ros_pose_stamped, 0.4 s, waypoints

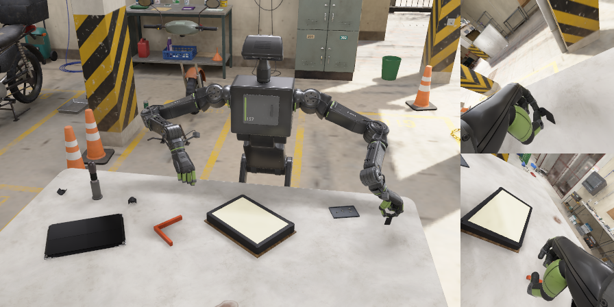R 433 -257 154, 0 0 -100, 77 64 0, 17, tips 17 24 106, 17 70 108, 6 44 74, -10 40 66, -21 39 59. L 402 572 57, 0 0 -100, 31 -95 0, 0, tips 18 -41 105, 19 -53 107, 7 -45 63, -11 -43 56, -22 -42 51. Base. Camera 1970 215 1147, -87 -17 -47, -18 98 -1
right_pose: {position: {x: 0.4334, y: -0.2571, z: 0.1541}, orientation: {x: -0.423, y: -0.906, z: -0.001, w: 0.000}}
right_gripper: {position: 0.0174}
right_thumb: {thumb_x: 0.0166, thumb_y: 0.0245, thumb_z: 0.1064}
right_index: {index_x: 0.0169, index_y: 0.0699, index_z: 0.1080}
right_middle: {middle_x: 0.0064, middle_y: 0.0439, middle_z: 0.0743}
right_ring: {ring_x: -0.0098, ring_y: 0.0399, ring_z: 0.0656}
right_little: {little_x: -0.0212, little_y: 0.0386, little_z: 0.0590}
left_pose: {position: {x: 0.4020, y: 0.5720, z: 0.0573}, orientation: {x: -0.988, y: -0.156, z: 0.001, w: 0.002}}
left_gripper: {position: 0.0000}
left_thumb: {thumb_x: 0.0178, thumb_y: -0.0405, thumb_z: 0.1052}
left_index: {index_x: 0.0190, index_y: -0.0533, index_z: 0.1070}
left_middle: {middle_x: 0.0066, middle_y: -0.0447, middle_z: 0.0630}
left_ring: {ring_x: -0.0105, ring_y: -0.0433, ring_z: 0.0557}
left_little: {little_x: -0.0218, little_y: -0.0419, little_z: 0.0511}
base: {forward: 0.0000, left: 0.0000, turn_left: 0.000}

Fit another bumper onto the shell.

right_pose: {position: {x: 0.4331, y: -0.2572, z: 0.1542}, orientation: {x: -0.423, y: -0.906, z: -0.001, w: 0.000}}
right_gripper: {position: 0.0170}
right_thumb: {thumb_x: 0.0166, thumb_y: 0.0244, thumb_z: 0.1064}
right_index: {index_x: 0.0169, index_y: 0.0700, index_z: 0.1080}
right_middle: {middle_x: 0.0064, middle_y: 0.0439, middle_z: 0.0745}
right_ring: {ring_x: -0.0099, ring_y: 0.0399, ring_z: 0.0657}
right_little: {little_x: -0.0209, little_y: 0.0386, little_z: 0.0585}
left_pose: {position: {x: 0.4069, y: 0.5224, z: 0.0729}, orientation: {x: -0.999, y: 0.055, z: 0.002, w: 0.002}}
left_thumb: {thumb_x: 0.0183, thumb_y: -0.0444, thumb_z: 0.1032}
left_index: {index_x: 0.0198, index_y: -0.0497, index_z: 0.1051}
left_middle: {middle_x: 0.0066, middle_y: -0.0439, middle_z: 0.0637}
left_ring: {ring_x: -0.0103, ring_y: -0.0431, ring_z: 0.0555}
left_little: {little_x: -0.0211, little_y: -0.0410, little_z: 0.0519}
base: {forward: -0.0001, left: -0.0002, turn_left: 0.000}
